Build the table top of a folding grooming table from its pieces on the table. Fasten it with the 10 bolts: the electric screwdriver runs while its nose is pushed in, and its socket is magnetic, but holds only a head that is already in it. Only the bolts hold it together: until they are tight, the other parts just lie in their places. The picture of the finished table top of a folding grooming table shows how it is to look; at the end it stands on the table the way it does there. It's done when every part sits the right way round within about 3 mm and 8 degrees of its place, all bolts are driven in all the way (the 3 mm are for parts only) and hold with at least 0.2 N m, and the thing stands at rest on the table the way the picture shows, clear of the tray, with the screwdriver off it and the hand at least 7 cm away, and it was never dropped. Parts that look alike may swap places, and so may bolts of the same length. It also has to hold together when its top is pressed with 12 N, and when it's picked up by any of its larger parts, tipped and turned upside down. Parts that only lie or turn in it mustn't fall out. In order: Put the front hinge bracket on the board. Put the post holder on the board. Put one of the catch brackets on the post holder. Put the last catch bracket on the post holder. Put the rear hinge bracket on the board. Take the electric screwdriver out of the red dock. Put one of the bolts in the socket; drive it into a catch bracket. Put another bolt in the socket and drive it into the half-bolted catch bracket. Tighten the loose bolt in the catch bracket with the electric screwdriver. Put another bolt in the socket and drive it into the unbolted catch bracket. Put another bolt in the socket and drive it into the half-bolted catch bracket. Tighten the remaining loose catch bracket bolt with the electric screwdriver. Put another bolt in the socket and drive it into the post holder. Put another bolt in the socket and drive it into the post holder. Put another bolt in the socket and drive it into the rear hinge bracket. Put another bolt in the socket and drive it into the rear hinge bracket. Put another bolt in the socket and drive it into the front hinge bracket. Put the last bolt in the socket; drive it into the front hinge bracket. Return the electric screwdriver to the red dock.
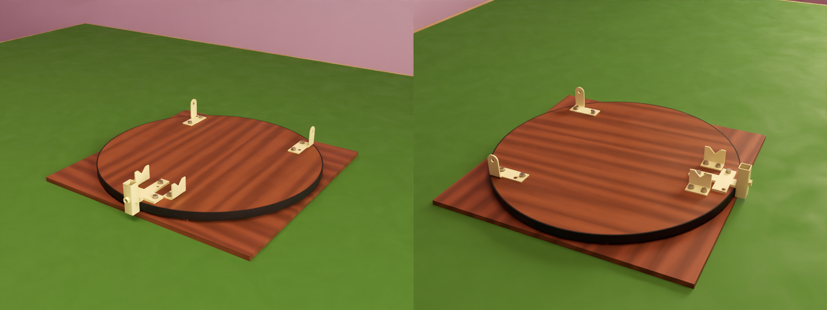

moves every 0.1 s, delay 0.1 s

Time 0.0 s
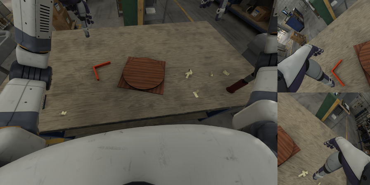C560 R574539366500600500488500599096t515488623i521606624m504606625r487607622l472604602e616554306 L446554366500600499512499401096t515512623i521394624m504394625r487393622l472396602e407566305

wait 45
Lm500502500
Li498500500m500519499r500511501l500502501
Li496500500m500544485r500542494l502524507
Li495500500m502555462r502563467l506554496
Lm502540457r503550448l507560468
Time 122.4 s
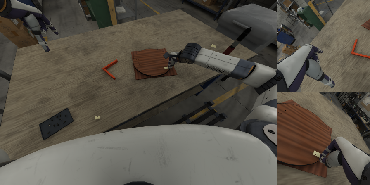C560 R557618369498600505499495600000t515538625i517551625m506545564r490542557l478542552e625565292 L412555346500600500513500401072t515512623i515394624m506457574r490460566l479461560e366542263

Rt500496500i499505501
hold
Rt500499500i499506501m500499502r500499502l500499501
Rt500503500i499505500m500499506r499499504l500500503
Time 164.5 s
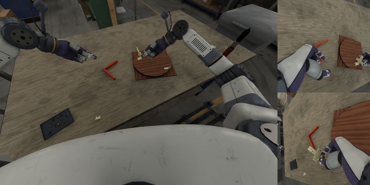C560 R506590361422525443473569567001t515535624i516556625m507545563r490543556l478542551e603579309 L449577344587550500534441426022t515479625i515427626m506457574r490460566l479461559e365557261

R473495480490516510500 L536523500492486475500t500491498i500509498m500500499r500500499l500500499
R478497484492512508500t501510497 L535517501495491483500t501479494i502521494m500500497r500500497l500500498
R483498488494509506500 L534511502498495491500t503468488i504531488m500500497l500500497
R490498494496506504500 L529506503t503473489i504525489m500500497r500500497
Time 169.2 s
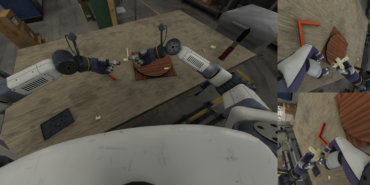C560 R491587352406501465478577561001t515535624i516557626m507545563r490543556l478542551e606585303 L474588345598516515522423440011t515472624i515435625m506457575r490460566l479461559e371569268

hold
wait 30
L501499500
L504497503499499500500
L509493506499498499500
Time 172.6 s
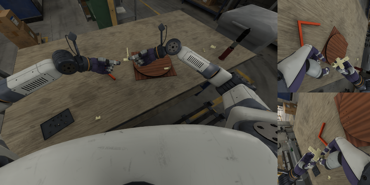C560 R491587352406501465478577561001t515535624i516556625m507545563r490543556l478542551e606585303 L474588345597516515522423440011t515472624i515435625m506457575r490460566l479461559e371569268

L513493508499497499500
L515494507e509499516
L513497506
L511500504500499500500
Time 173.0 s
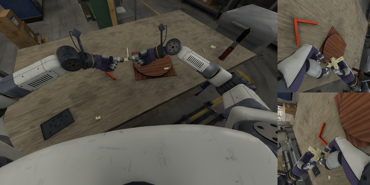C560 R491587352406501465478577561001t515535624i516556625m507545563r490543556l478542551e606585303 L480585348597515518523422442011t515472624i515435625m506457575r490460566l479461559e374569273

L507501502
hold
hold
Lt500496500i500503500
Lt500494500i500505500
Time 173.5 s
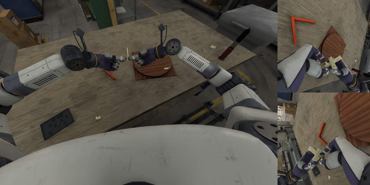C560 R491587352406501465478577561001t515535624i516556625m507545563r490543556l478542551e606585303 L482585349597515519524422442011t515472624i515435625m506457575r490460566l479461559e376569276

hold
Lt500495500i500505500
Lt500496500i501505500
Lt500499499i500502499m500500499
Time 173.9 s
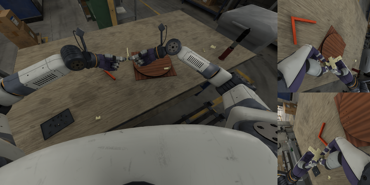C560 R491587352406501465478577561001t515535624i516556625m507545563r490543556l478542551e606585303 L482585349597515519524422442002t515466625i515440626m506457575r490460566l479461559e376569276

Lt501495498i501505498m500500498r500500499l500500499
Lt501491497i502509497m500500497r500500497l500500497
Lt501490497i502510497m500500497l501500497
Lm500500497r500500497
L500500500t501490497i501511496m500500497r500500497l501499498
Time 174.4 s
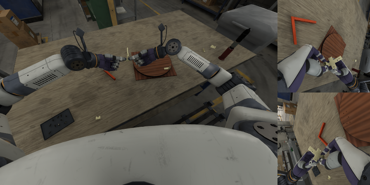C560 R491587351406501465478577561001t515535624i516556625m507545563r490543556l478542551e606585303 L482585349597515519524422442000t515464624i516441625m506457572r490460564l479461558e376569276

Lm500500497l500500498
Lm500500497r500500497l500500498
Li502510497m500500497l500500498
Lm500500497r500499497l500499498
Lm500500497l500499498
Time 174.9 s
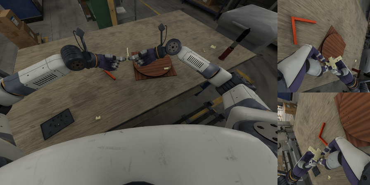C560 R491587352406501465478577561001t515535624i516556625m507545563r490543556l478542551e606585303 L482585349597515519524422442000t515464624i516442625m506456567r491460559l479461554e376569276

Lm500500497
Lm500499498r499499499l500499499
Lm500499498l500499499
Lr499499499
Lr500499499l500499499
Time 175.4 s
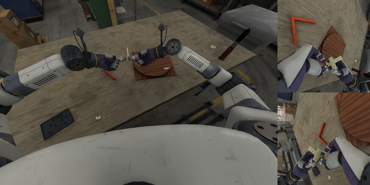C560 R491587352406501465478577561001t515535624i516556625m507545563r490543556l478542551e606585303 L482585349597515519524422442001t515464624i516442625m506455563r490458556l478459551e376569276

Lr500498499
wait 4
Ri501490497
Rt501505499i501495499
Rt500499500i501500500
Rt500498500i500502500
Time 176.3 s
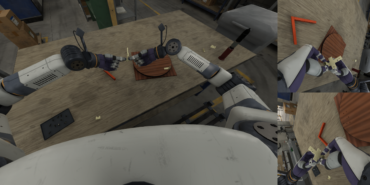C560 R491587352406501465478577561002t515534624i516557626m507545563r490543556l478542551e606585303 L482585349597515519524422442001t515464624i516442625m506455563r490457556l478458551e376569276

Rt500496500i499504500
Rt500496500i499504500
Rt500497500i499504500m500500501
Rt501500500i499504499m500500502r500499502l500500503
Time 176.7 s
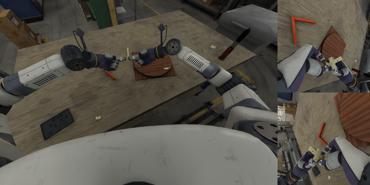C560 R491587352406501465478577561007t515530624i516560626m507545563r490543556l478542551e606585303 L482585349597515519524422442000t515464624i516442625m506455563r490457556l478458551e376569276

Rt500501500m500499507r500498506l501498505
Ri500502500m500499505r500499505l501497505
Rm500498505r501497504l501498504
Rm500499504r501498503l500500503
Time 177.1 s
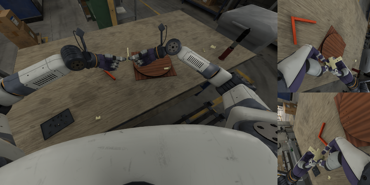C560 R491587352406501465478577561009t515530624i515564625m507544568r490541561l479540555e606585303 L482585349597515519524422442000t515464624i516442625m506455563r490457556l478458551e376569276

Rt500499500r500499503l500500502
R502500501r500500502l500500502
R506501502m499501502 Lt502491497
R515501505r500501501
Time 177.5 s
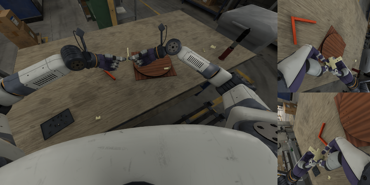C560 R491587352406501465478577561009t515530624i515565626m507542572r490539564l479539559e606585303 L482585349597515519524422442000t515464624i516442625m506455563r490457556l478458551e376569276

R525500508t500501500i500499500m500501502r500501502
R534495511503499496500r500501501
R541490514508496490500m500500501
R543482512514493483500 L501501504501503505500
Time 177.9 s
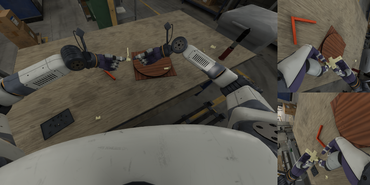C560 R501586355406503465480576561009t515530624i515564626m507544574r490540566l479539559e610584300 L482585349597515519524422442001t516464624i516442625m506455563r490457556l478458551e376569276

R543476509519490477500i500499500 L503504511503507512500
R542473507522489474500 L505505519506511520500
R541473506522489473500e509463505 L507506525507514525500
R540473505521489473500t500501500 L508507527508515528500
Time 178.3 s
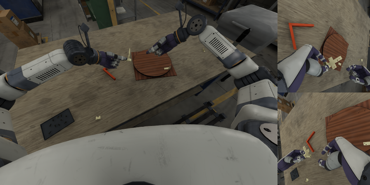C560 R519579358417539459492563577008t515530624i516563626m506543574r490540566l479539559e616571301 L483587353595530511530429436001t516464624i516442625m506455563r490457556l478458551e379567282

R540472504521489473500i500499500 L509508527508516530500
R540472505522489473500t500503500i500496499m500500499 L509509527509516531500
R539474505522489474500t500501500i500499500m500501500 L510509527509516530500e535476532
R537477505521490474500m500501500 L510509526508516530500
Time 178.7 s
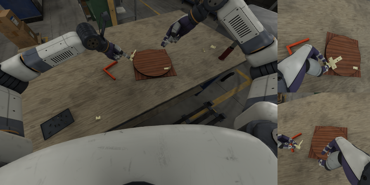C560 R537569360446577467499539592006t515531624i516562625m506543574r490540566l479539559e618558302 L486592364576565497538452421001t516464624i516442625m506455563r490457556l478458551e391559296

R535480504519490476500 L509509526508516530500
R532482502518491478500 L510511525509516530500t500491497
R529485501515492481500m500499500 L510511525509516530500
R523487500512494484500 L510512523509516529500
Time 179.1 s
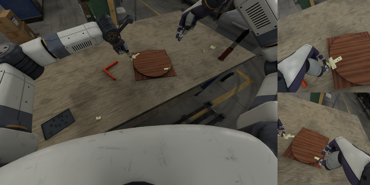C560 R553562363480597486494513599006t515532624i516562626m506544574r490540566l479539559e622551299 L488598374541591492533477408001t516464624i516442625m506455563r490457556l478458551e407552307

R518489500510495487500 L510513521508515528500t501490497e540487515
R511493500507497492500 L507520515506511520500
L505526509504506512500
L502530503502503505500
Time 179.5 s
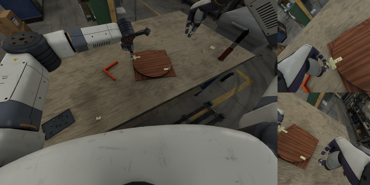C560 R561558363499600500489500599006t515532624i516562626m506543574r490540566l479539559e624549296 L491604383504600498517497402001t516464624i516442625m506455563r490457556l478458551e422548313

R499500501 L501524501
L499516500
L500507500
hold
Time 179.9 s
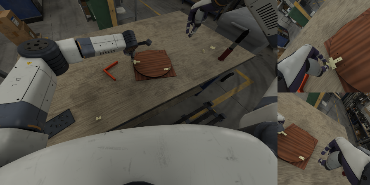C560 R562558363500600500488500599006t515532624i516562626m506543574r490540566l479539559e624549296 L491615384499600499515499401001t516464624i516442625m506455563r490457556l478458551e425553314

hold
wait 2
Lt502491497
hold
hold
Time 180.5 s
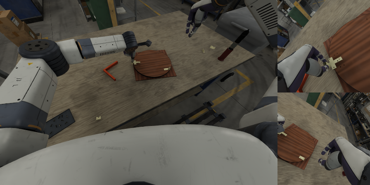C560 R562558363500600500488500599006t515532624i516562626m506543574r490540566l479539559e624549296 L491615384500600499515499401001t516464624i516442625m506455563r490457556l478458551e425554314

hold
hold
hold
hold
hold
Lt501491497
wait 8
Li501511496
hold
hold
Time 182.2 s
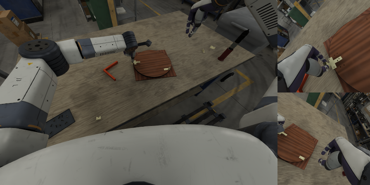C560 R562558363500600500488500599006t515532624i516562626m506543574r490540566l479539559e624549296 L491615384500600499515499401001t516464624i516442625m506455563r490457556l478458551e425554314

Li502510496
hold
Lt500490497
hold
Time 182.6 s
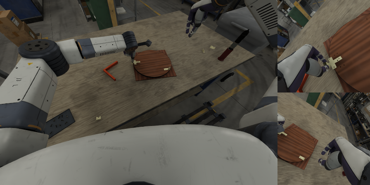C560 R562558363500600500488500599006t515532624i516562626m506543574r490540566l479539559e624549296 L491615384500600499515499401001t516465624i516442625m507455563r490457556l478458551e425554314

Li501510497
Lt501490497
hold
hold
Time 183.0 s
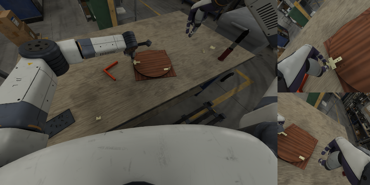C560 R562558363500600500488500599006t515532624i516562626m506543574r490540566l479539559e624549296 L491615384500600499515499401001t515464624i516442625m507455563r490457556l478458551e425554314

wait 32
L499502501502500498500
L497505503504501494500
L497509503503501493500
L499511502
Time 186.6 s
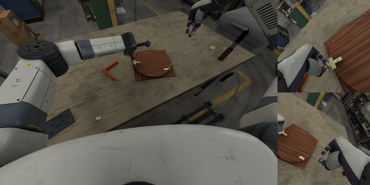C560 R562558363500600500488500599006t515532624i516562626m506543574r490540566l479539559e624549296 L491616384503600502515502401001t515464624i516442625m507455563r490457556l478458551e423555313

L501509500
L502504500
L501500500501500500500
L500500500
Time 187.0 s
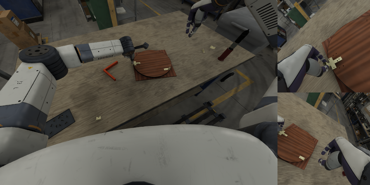C560 R562558363500600500488500599006t515532624i516562626m506543574r490540566l479539559e624549296 L491619385507600503514502401001t515464624i516442625m507455563r490457556l478458551e422558313

hold
hold
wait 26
Li502511496
L500500500500500499500
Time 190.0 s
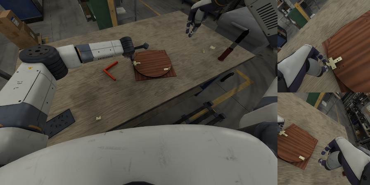C560 R562558363500600500488500599006t515532624i516562626m506543574r490540566l479539559e624549296 L491619385507600504514503401001t515464624i516442625m507455563r490457556l478458551e422558313

L500501500499500498500
L500501500499500498500
L499502500
L500502500
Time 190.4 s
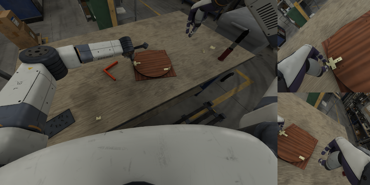C560 R562558363500600500488500599006t515532624i516562626m506543574r490540566l479539559e624549296 L491619385509600503514502401001t515465624i516442625m507455563r490457556l478458551e421558312

L500502500
hold
hold
hold
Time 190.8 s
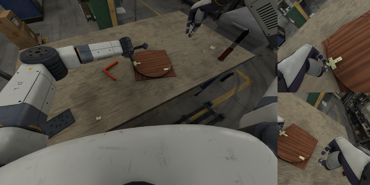C560 R562558363500600500488500599006t515532624i516562626m506543574r490540566l479539559e624549296 L491620385509600503514501401001t515465624i516442625m507455563r490457556l478458551e421559312

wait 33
Lt500492498i501509497
Lt500494499i501507498
Lt501495499i501505498
Lt500498499i500502499
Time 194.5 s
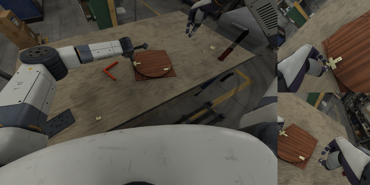C560 R562558363500600500488500599006t515532624i516562626m506543574r490540566l479539559e624549296 L491620385509600503514501401001t515465624i516442625m507455563r490457556l478458551e421559312

Lt500501500i500499500
Lt500502500i500498500
hold
hold
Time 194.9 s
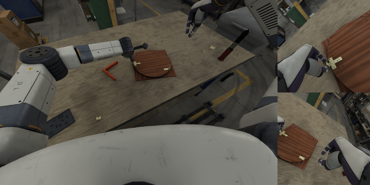C560 R562558363500600500488500599006t515532624i516562626m506543574r490540566l479539559e624549296 L491620385509600503514501401004t515467624i516440625m507455563r490457556l478458551e421559312

Lt500503500i499497500
Lt500504500i499496500m500501505r500502504l500502503
Lm500501504l500501503
Li500498500m500501508r500502507l501502506
Lt500501500r500500504l500501504
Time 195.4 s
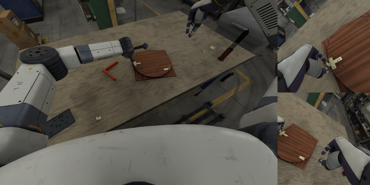C560 R562558363500600500488500599006t515532624i516562626m506543574r490540566l479539559e624549296 L491620385509600503514501401008t515470624i515437625m507456565r490458558l478459552e421559312

L500498500r500500504l500500503
L500495500m500500502l500500502
L499486500m500500502r500500502
L498477500m500500502r500501502l501501502
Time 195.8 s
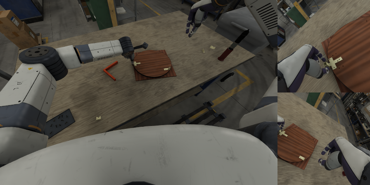C560 R562558363500600500488500599006t515532624i516562626m506543574r490540566l479539559e624549296 L491619385509600503514501401010t515471624i515435625m507457572r490459564l478460558e421558312

L496464498e493479499
Re500500500 L493456496i500499500m500499501
L481459489i499500500
L468471482499500501500i500499500e466482487
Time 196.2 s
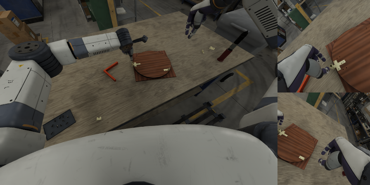C560 R562560363500600500489500599006t515532624i516562626m506543574r490540566l479539559e625550296 L489608384509600503514502401010t515471624i515435625m507457573r490460566l479461559e418553312

L458474479t500497499i500503499m500500499r500500499l500500499
L457476478499500502500m500500498r500499498l500500498
L458477478m500500497r500500497l500500498
L459475479499500502500i500501500m500500497r500500497l500499498e464486475
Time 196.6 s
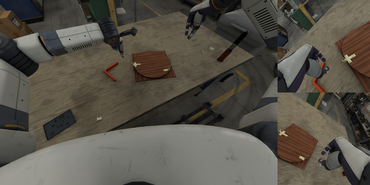C560 R562561363500600500488500599006t515532624i516562626m506543574r490540566l479539559e625551296 L474597376507600503514501401008t515469624i515437624m507456573r490460565l479461558e403547305

L457476478t500499500r500500498l500499498
L456476478499501502500
L456475478r500499499
L458476478499500502500e471489467
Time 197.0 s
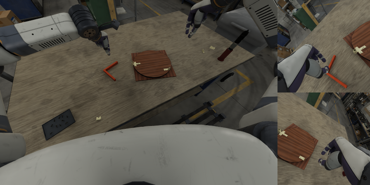C560 R562559363499600500488500599006t515532624i516562626m506543574r490540566l479539559e624550296 L457585367505600502514501401006t515468623i515438624m507456570r490460562l479460556e388541294

Re500499500 L460476479
L460475480498500502500
L460474480
L460477480499501502500m499500499
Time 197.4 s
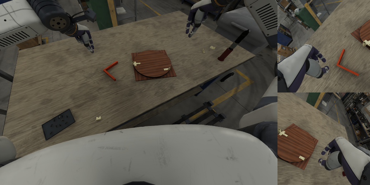C560 R562559363500600500488500599006t515532624i516562626m506543574r490540566l479539559e624549296 L442576360503600502514501401006t515468623i515438624m507456570r490459561l479460556e377536281

L461478482
L462481482499500501500
L467482484499500501500
L472483486
